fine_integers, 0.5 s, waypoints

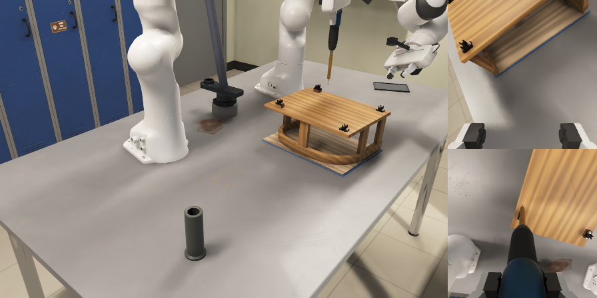R 354 125 380, 3 1 -100, 18 -98 0, 34. L 522 300 192, -20 -74 -64, -76 53 -37, 62. Camera 939 -1093 620, -58 67 -47, 76 65 0
35361,12490,37994,-31243,-2908,-527,3427,52219,30046,19189,9545,-22530,9041,6245

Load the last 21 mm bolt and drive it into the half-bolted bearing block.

32719,12201,38326,-31279,-2965,-308,26,52278,40725,22090,4911,-29986,2804,7985
